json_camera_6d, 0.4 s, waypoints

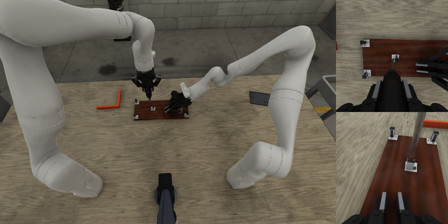R 5 -17 936, -77 49 41, -23 -82 53, 13. L -97 -117 808, -1 51 86, 100 -5 3, 28. Camera 813, 0 -55 -84
{"right": {"position": [0.005, -0.017, 0.936], "rotation": [-0.596, -0.312, -0.739, -0.231, -0.816, 0.531], "gripper": 0.013}, "left": {"position": [-0.097, -0.117, 0.808], "rotation": [-0.056, -0.858, 0.511, 0.998, -0.046, 0.033], "gripper": 0.028}}

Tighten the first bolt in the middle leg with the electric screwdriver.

{"right": {"position": [0.005, -0.015, 0.938], "rotation": [-0.600, -0.311, -0.737, -0.230, -0.815, 0.532], "gripper": 0.013}, "left": {"position": [-0.095, -0.110, 0.819], "rotation": [-0.056, -0.857, 0.512, 0.998, -0.045, 0.034], "gripper": 0.000}}
